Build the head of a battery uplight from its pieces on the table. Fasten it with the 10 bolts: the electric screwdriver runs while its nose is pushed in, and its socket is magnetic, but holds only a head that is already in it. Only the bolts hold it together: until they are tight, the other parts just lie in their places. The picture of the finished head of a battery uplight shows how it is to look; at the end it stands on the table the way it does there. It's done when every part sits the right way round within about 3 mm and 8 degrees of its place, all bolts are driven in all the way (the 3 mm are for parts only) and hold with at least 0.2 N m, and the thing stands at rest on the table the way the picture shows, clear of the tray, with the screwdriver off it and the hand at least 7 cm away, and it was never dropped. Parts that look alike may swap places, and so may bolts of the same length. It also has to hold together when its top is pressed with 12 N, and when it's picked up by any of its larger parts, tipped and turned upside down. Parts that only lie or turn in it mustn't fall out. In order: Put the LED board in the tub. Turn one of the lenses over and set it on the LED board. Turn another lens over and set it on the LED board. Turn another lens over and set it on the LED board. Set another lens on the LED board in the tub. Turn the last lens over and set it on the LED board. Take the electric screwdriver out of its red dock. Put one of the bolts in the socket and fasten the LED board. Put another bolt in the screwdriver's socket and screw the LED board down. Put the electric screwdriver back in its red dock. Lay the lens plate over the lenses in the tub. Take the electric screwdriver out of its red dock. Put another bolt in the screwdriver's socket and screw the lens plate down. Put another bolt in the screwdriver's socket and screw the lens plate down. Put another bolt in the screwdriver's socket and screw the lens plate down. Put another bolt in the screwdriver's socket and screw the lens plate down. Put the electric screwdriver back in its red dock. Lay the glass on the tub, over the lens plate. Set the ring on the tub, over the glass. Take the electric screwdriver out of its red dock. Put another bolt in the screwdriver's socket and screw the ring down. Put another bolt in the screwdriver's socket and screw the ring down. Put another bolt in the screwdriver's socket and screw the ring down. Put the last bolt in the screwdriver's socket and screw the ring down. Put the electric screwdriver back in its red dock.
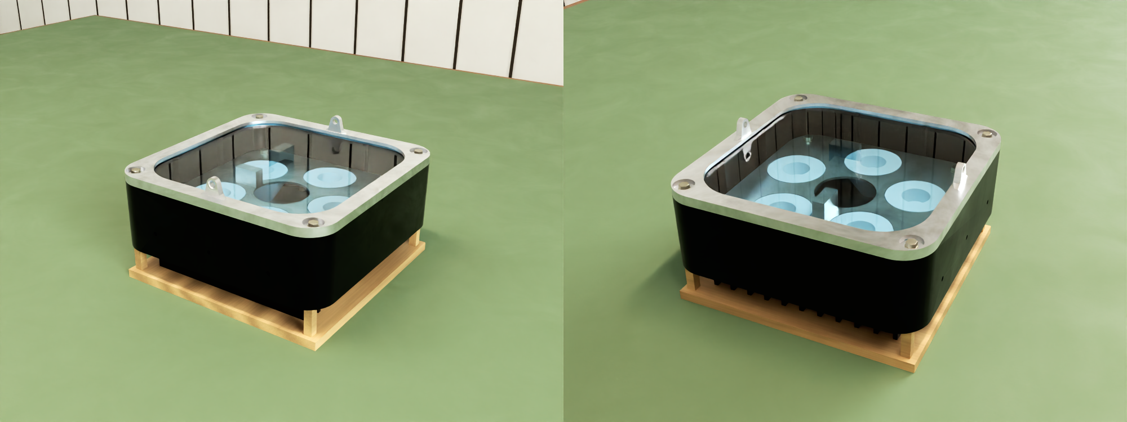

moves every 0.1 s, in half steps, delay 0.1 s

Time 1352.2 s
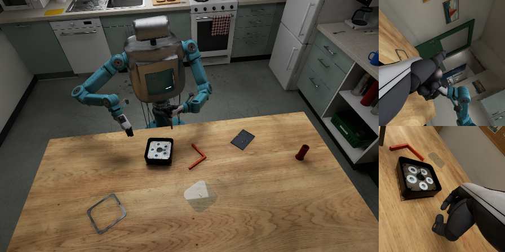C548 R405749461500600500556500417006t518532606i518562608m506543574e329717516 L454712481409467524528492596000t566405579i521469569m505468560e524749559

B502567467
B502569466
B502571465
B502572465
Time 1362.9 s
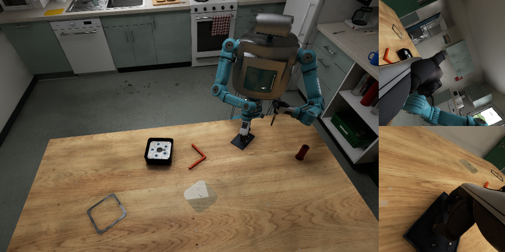C548 R584784470518598492446503416006t518532606i518562608m506543574e547748554 L611701483454467582588494547000t566405579i521469569m505468560e696743508

R500512500
hold
hold
hold
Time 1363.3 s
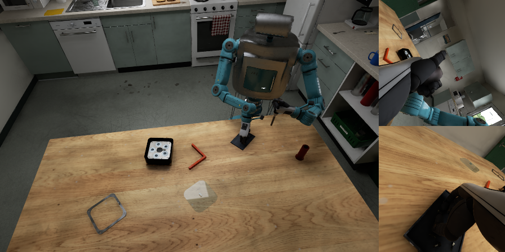C548 R584786470518598491446503416006t518532606i518562608m506543574e547748554 L611701483454467582588494547000t566405579i521469569m505468560e696743508

Ri499500500
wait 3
R500502500
R500504500
R500506500502500500500
R500508500t500502500
Rt500502499i500498499
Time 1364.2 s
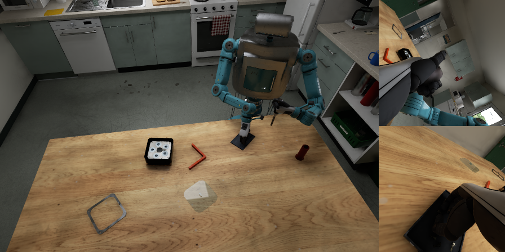C548 R584786470518598492446503416005t518532606i518562607m506543574e548748554 L611701483454467582588494547000t566405579i521469569m505468560e696743508

Rt501504498i501496499m500500497
hold
Ri500498500m500500497
Rt500502500i500499500m500500497
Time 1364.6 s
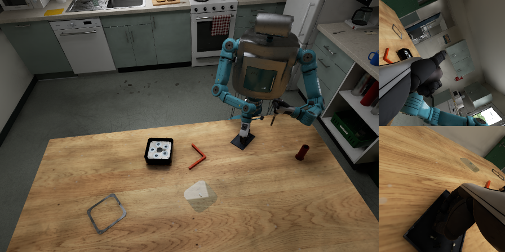C548 R584786469518598492446503416000t518536605i519558606m506543571e548748554 L611701483454467582588494547000t566405579i521469569m505468560e696743508

Rm500500497
R500500500500500500500i500499500m500500497
Rt500501500i500499501m500500497
Rt500501500i500498501m500500497
